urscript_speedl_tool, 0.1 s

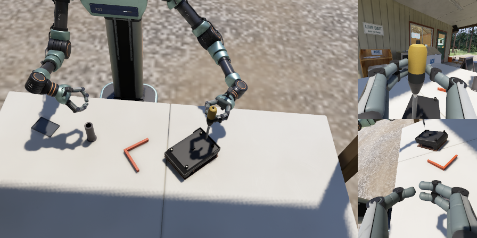R -327 1209 944, 82 57 4, -11 22 -97, 6, tips 0 -12 130, 12 11 130, -12 11 130. L 224 1122 844, -59 -16 -79, -80 4 60, 30, tips 0 23 144, 12 -25 146, -12 -25 146. Base. Camera 2164, 6 81 59, 100 -7 0

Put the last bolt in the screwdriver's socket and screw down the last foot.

speedl(in_tool([0.000, 0.000, 0.000, 0.00, 0.00, 0.00]), a=5) # right
rq_move(243) # right
set_thumb([0.000, 0.000, 0.000]) # right
set_index([0.000, 0.000, 0.000]) # right
set_middle([0.000, 0.000, 0.000]) # right
speedl(in_tool([-0.039, -0.127, -0.020, 0.24, -0.22, -0.06]), a=5) # left
rq_move(224) # left
set_thumb([0.000, 0.000, 0.000]) # left
set_index([0.000, 0.000, 0.000]) # left
set_middle([0.000, 0.000, 0.000]) # left
set_base([0.000, 0.000, 0.00])
